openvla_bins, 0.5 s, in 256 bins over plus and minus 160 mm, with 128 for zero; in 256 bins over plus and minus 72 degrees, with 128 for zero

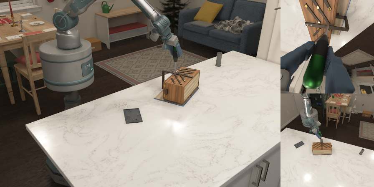R 211 -255 1818, 37 55 75, -75 -30 59, 36. Base. Camera 1674, -1 -88 -47

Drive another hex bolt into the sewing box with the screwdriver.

128 127 128 122 125 133 0 128 128 128
